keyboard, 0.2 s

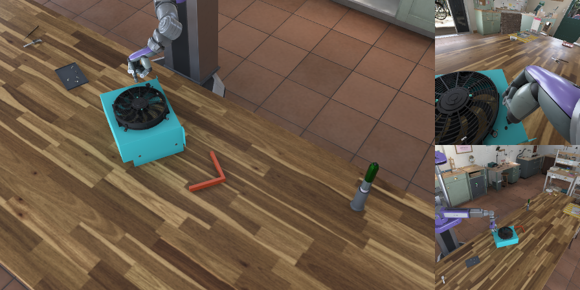R -295 1164 1265, -9 88 -47, -98 1 21, 0, tips 21 44 80, 18 50 119, 6 36 86, -9 31 78, -20 32 71. Base. Camera 1344, 0 77 63, 100 0 0

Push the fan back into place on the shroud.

> d1 f2 k1 e5
